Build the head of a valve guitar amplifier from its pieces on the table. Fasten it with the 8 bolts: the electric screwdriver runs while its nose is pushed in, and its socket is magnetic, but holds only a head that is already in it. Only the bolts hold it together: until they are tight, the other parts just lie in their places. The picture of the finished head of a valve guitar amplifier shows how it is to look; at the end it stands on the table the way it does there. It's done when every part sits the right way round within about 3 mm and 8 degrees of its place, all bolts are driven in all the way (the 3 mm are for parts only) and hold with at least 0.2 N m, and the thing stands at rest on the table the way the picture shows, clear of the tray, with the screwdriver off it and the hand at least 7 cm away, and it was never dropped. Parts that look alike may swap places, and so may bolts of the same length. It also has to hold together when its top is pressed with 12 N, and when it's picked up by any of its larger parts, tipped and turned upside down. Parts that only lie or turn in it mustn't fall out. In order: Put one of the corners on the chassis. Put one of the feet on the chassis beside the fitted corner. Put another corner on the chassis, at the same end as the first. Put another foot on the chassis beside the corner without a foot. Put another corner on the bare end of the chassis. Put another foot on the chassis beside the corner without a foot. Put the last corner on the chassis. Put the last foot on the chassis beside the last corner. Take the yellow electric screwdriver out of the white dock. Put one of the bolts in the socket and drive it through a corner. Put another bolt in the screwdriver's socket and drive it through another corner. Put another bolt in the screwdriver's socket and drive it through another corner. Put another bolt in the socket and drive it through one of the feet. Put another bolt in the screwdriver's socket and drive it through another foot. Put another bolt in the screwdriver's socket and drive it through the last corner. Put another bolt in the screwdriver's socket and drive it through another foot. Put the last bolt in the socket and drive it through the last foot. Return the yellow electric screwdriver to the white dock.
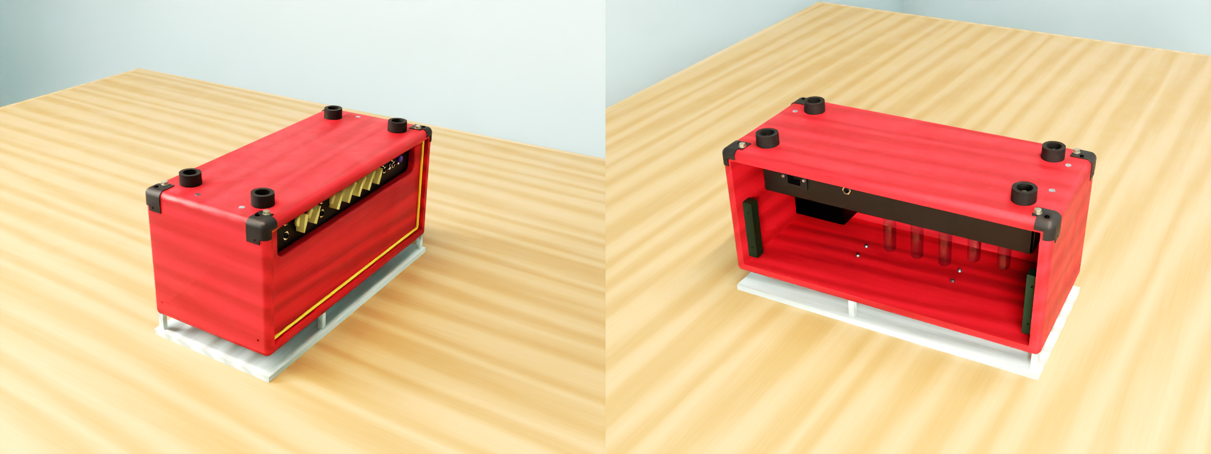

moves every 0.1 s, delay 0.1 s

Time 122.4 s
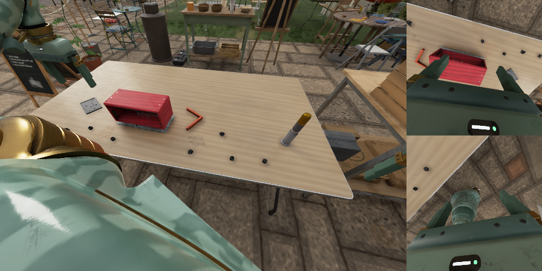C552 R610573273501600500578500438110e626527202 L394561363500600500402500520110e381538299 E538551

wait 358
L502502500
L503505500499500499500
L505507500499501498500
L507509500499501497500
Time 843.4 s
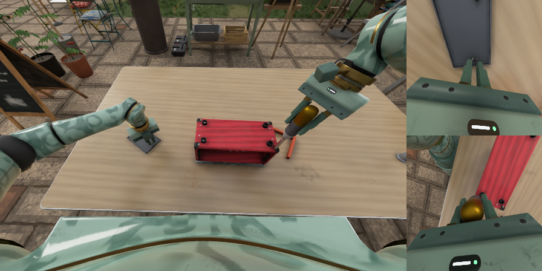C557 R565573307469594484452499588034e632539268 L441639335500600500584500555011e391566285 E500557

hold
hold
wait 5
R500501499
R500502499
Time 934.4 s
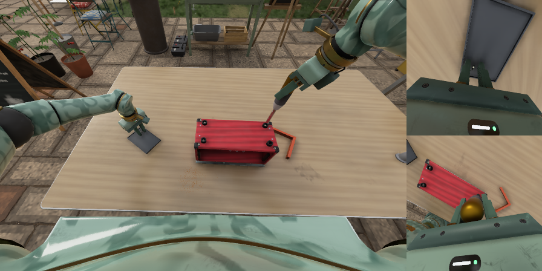C557 R562567335478593528578500562034e628533275 L423644352500600501441500419017e396554295 E500557

hold
L500499499500500500497
L500499499
hold
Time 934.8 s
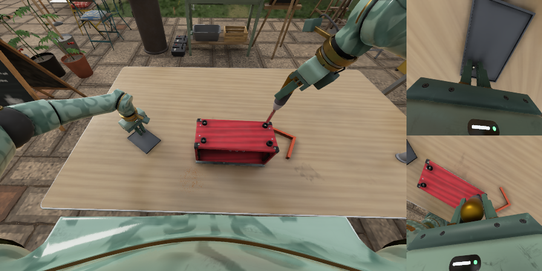C557 R562567335478593528578500562034e628533275 L423644352500600500441500419011e396554295 E500557

L499499500
L499497501
L497496502
L496496503
L494497503
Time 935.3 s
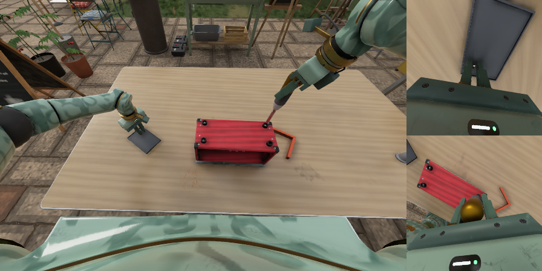C557 R562567335478593528578500562034e628533275 L422643353500600501441500419011e396553295 E500557

L494497504
L494497503
L496497503
hold
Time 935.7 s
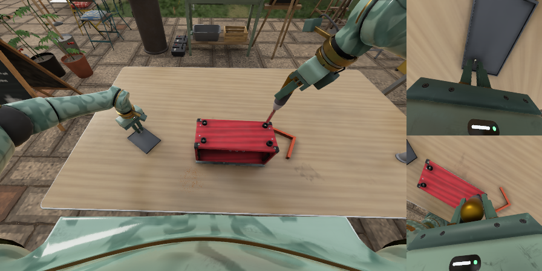C557 R562567335478593528578500562034e628533275 L420642355500600500441500419011e396553295 E500557

L499499500
hold
hold
hold
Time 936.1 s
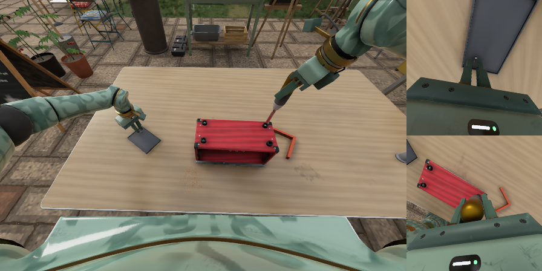C557 R562567335478593528578500562034e628533275 L419641355500600500441500419011e396553295 E500557

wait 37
L500500500500501500500
L500502500500504500500
L500504499500507500500
L500504499500507500500
L501503499500504500500
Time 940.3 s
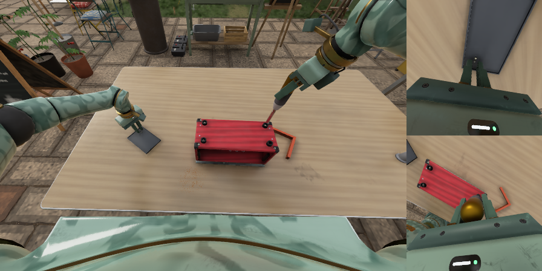C557 R562567335478593528578500562034e628533275 L419642355500600500437500423011e396553296 E500557

L501502500
hold
L500501500
hold
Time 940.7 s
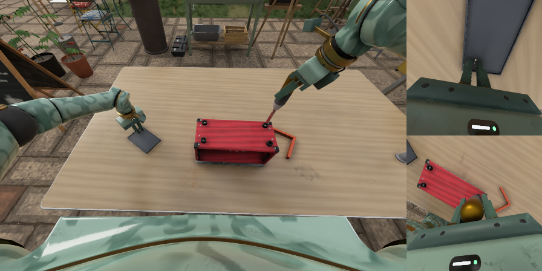C557 R562567335478593528578500562034e628533275 L419644355500600500434500425011e397554296 E500557

L501501500
hold
L500499499
hold
L500500500
hold
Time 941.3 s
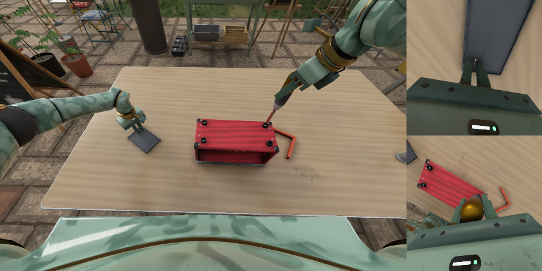C557 R562567335478594528578500562034e628533275 L420644355500600500434500425011e397554296 E500557

hold
hold
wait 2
L500500500501501500489
hold
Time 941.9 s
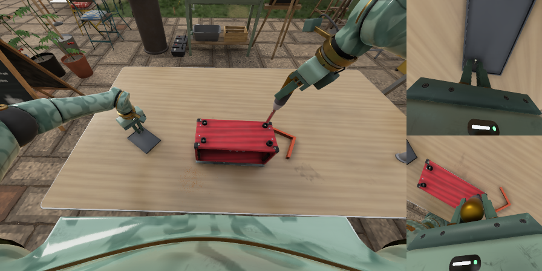C557 R562567335478593528578500562034e628533275 L420644355500600500434500425010e397554296 E500557

L500500499500500500500
hold
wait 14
R499497499 L500499500
R499494499 L500496499500500499500
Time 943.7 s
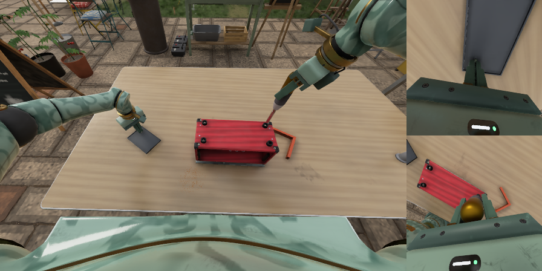C557 R562567335478593528578500562034e628533275 L420644355500600501433500425001e397554296 E500557

R494491499499501501500 L503490497500497497500
R486490500498502503500 L509484493500492495500
R475492501497503504500 L518481487499487491500
R464495502495504506500 L527480481498481486500
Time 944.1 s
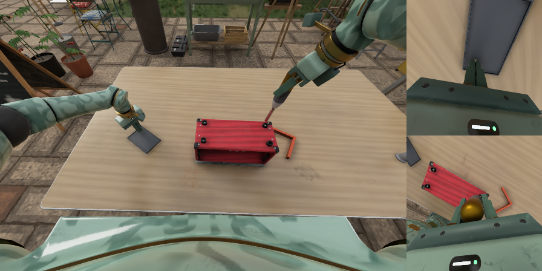C557 R559564335476593527579503561034e627532277 L421640354504600501438503422001e394552294 E500557

R455499502494505508500 L532479477498476482500
R451502501494505509500 L535478473498472480500
R448504501493506510500 L538478472497471479500
R447506502493506510500 L540478473497470478500
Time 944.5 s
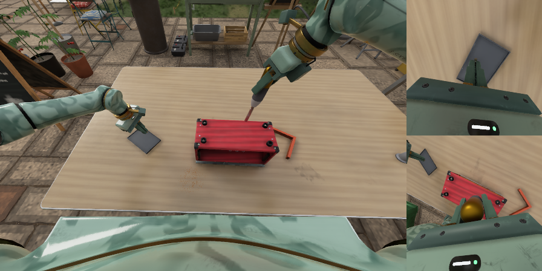C557 R541564336468593521582516555034e618531288 L435631345526596504469512406001e385551286 E500557

R448508502493506510500 L540479474498470478500
R449508502493506510500 L539479473498470478500
R450509501493506510500 L535479475498472479500
R449511501493506510500 L531480480499475482500
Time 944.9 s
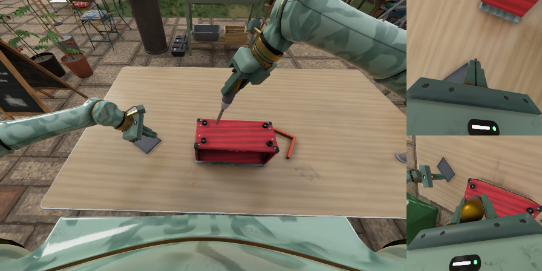C557 R519567338457589514583533545034e606534298 L451622333550585518516511402001e376553273 E500557

R450511502493506510500 L524483485499481485500
R451511503494506510500 L517488489499487489500
R455511502495505509500 L510493492499493494500
R461513499496504507500 L504497496500497498500
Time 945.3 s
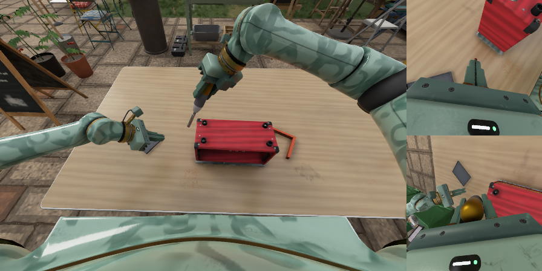C557 R497572339446584509581549533034e592541305 L462615326560573532546502411001e373555266 E500557

R470514497497503505500
R480514496
R489511496499501501500
R494507497
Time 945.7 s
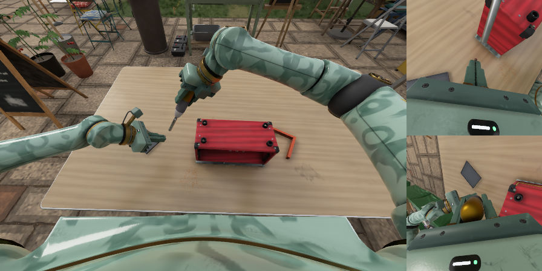C557 R484579339441580508578556527034e583546307 L463615325561572534548501412001e373556266 E500557

R497504498500500501500
hold
hold
hold
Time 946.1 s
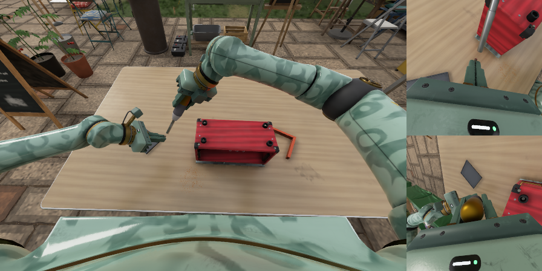C557 R482581338440580508578556527034e582548307 L463615325561572534548501412001e373556266 E500557

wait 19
R500499499
R499500499
R498501499
R498501499
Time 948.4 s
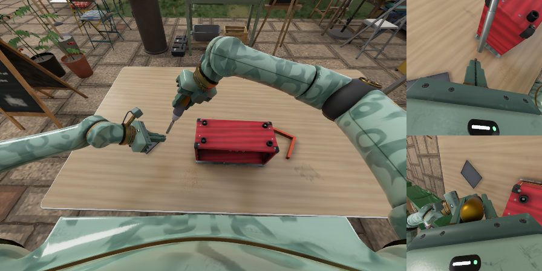C557 R481582338440580508578556527034e582548307 L463615325561572534548501412001e373556266 E500557

R498502498
R498503498
R498503499
R498503499
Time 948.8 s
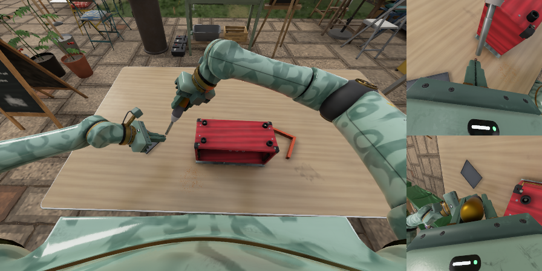C557 R480583338440580508578556527034e581549307 L463615325561572534548501412001e373556266 E500557

R497503499 L500498499
R497502499
R498501498
R499501498
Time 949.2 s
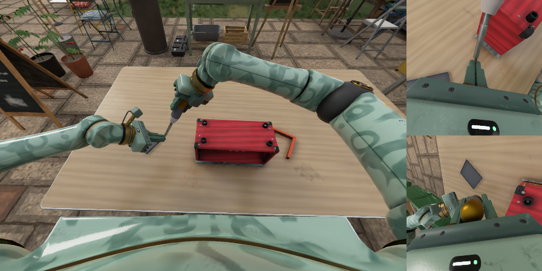C557 R479585338440580508578556527034e580550307 L463614325561572534548501412001e373555266 E500557

R499501498
R499501499
R499501498
R501498499 L500498499
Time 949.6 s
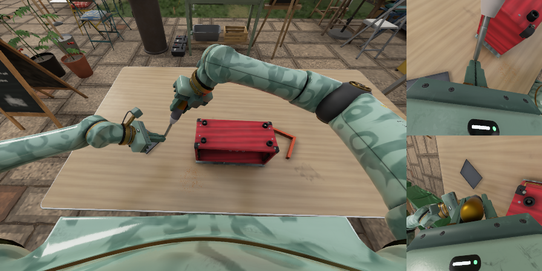C557 R479586337440580508578556527034e579550307 L463615325560573533548501412001e373555266 E500557

hold
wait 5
R500499499
hold
R500500498
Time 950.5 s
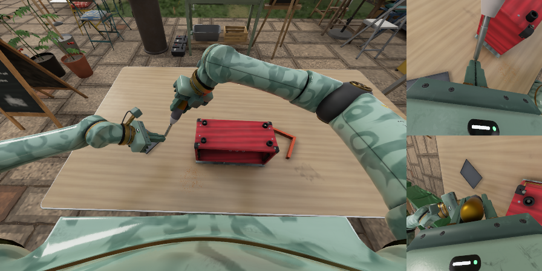C557 R479585337440580508578556527034e580550307 L463614325560572534548501412001e373555265 E500557

R501500499
hold
R500500501
R499500501
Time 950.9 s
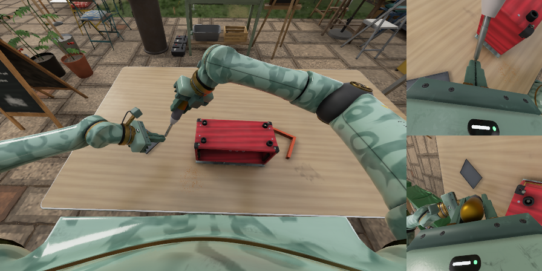C557 R479586337440579508578557527034e580551307 L462614325560572534548501412001e373555265 E500557

R498499501
R498498499 L501499500
R498498498
R500499497
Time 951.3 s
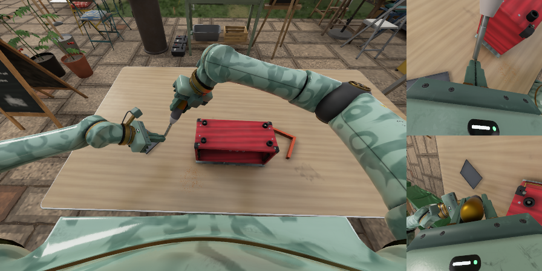C557 R479585338440580508578556527034e579550307 L463615325560572533548501412001e373555265 E500557

R501499497
R502500497502496502500
R501500499505490503500
R500500500507487504500
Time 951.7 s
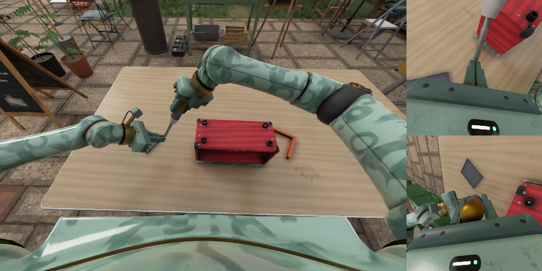C557 R479585337438578507576557531034e580551307 L463615325560572533548501412001e373555266 E500557

R499500500508486504500
R499499500509486504500
R499498500509486504500
R499498499509486504500
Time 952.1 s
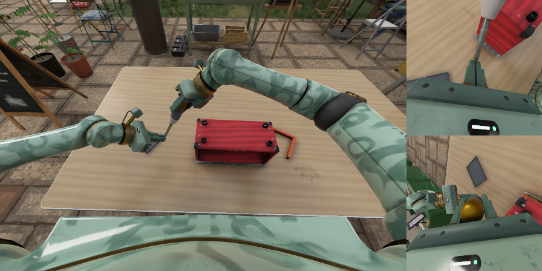C557 R478585337432573503563557553034e581556306 L463614325561572534548501412001e373555266 E500557

R499498498509486504500
R499499498509486505500
R500499497509487505500
R500500497509487505500
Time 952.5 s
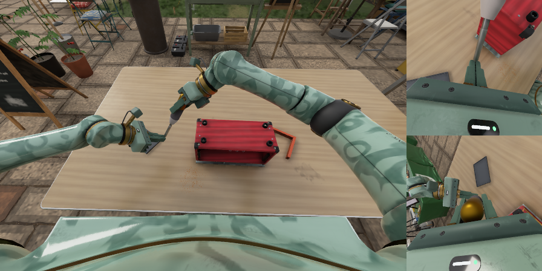C557 R478585336427568497546553572034e581560304 L463615325560572534548501412001e373555266 E500557

R500500498509486504500
R499500499509486504500
R499500499509486504500
R499500498509486504500
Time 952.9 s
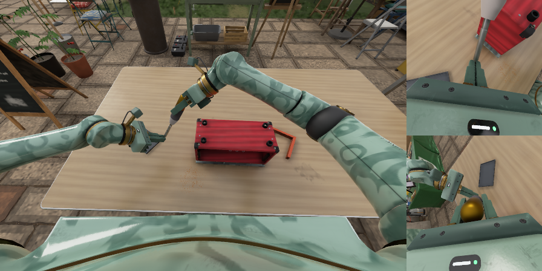C557 R478585336423564490526545585034e580563303 L463615325560572534548501412001e373556266 E500557

R500499498509486504500
R500499498509486504500
R500500498509487504500
R500500498507490503500
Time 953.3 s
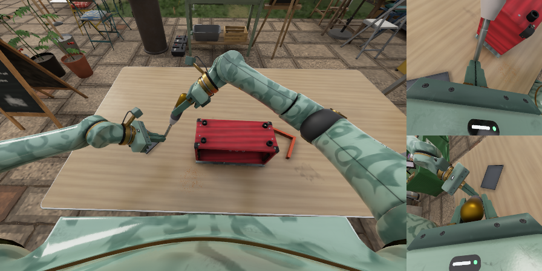C557 R478585335422560482504534594034e577565303 L463615325560572534548501412001e373556266 E500557

R500500499
hold
hold
hold
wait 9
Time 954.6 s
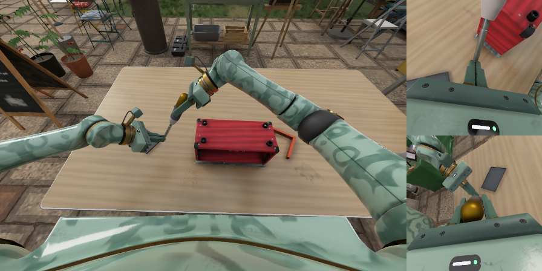C557 R478585335422559479498530595034e576566302 L463615325560572533548501412001e373555266 E500557

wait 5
L500499499500500500514
L500499499500500500506
L500500499500500500496
R500498500500500501500
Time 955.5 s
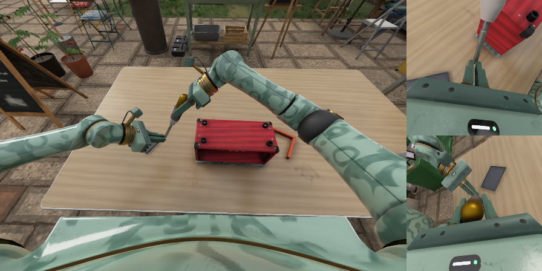C557 R478585335423560479498530595034e576566302 L463615325560572533548501412005e373555266 E500557

hold
hold
R500498499
hold
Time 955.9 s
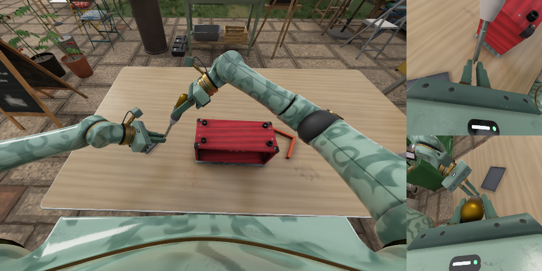C557 R478585335422559479498530595034e576566302 L463615325560572533548501412011e373556266 E500557

L499499499
L498498498
L495496497
L491494494
L489493492
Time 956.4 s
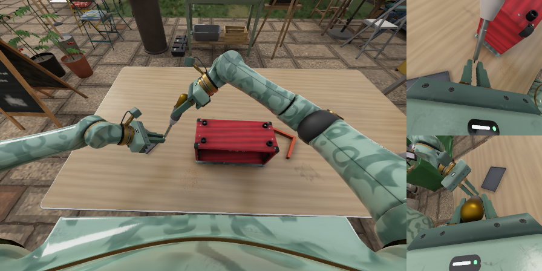C557 R478585335422559479498530595034e576566302 L462614325560572533548501412011e372555265 E500557

L490493493
L493495495
L496498498
hold
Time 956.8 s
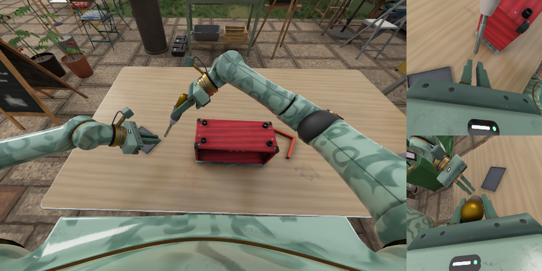C557 R478585335422559479498530595034e576566302 L457611322560572534548501412011e370551261 E500557

hold
hold
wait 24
R502497499 L499498499500500501517
R505493499501499499500 L495493499499501504500
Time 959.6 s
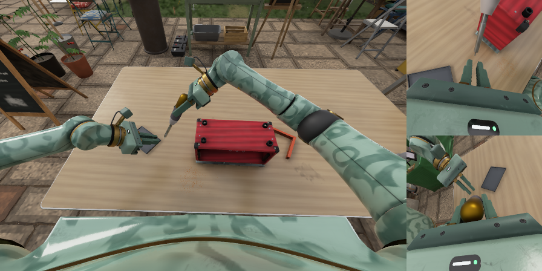C557 R478585335422559479498530595034e576566302 L457612322560572533548501412011e369551260 E500557

R511488497503499498500 L488487500497501508522
R519481495505498496500 L480482499495502514500
R529475493507497494500 L471476499493502519510
R537471491508496492500 L462468499491502522500
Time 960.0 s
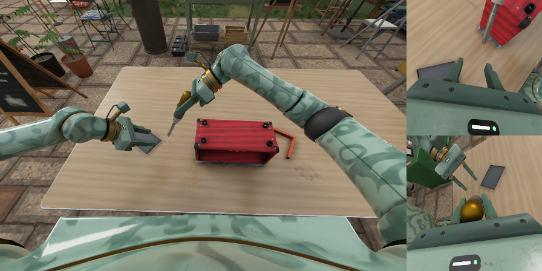C557 R482581334425563481497526596034e580563303 L452607322552580530546503411050e369547261 E500557

R542470489508495491500 L457463500489501524500
R544471488508495491500 L456462503487500524500
R546475488508496490500 L459464504487498521500
R549479488508496490500 L464467502488497518500
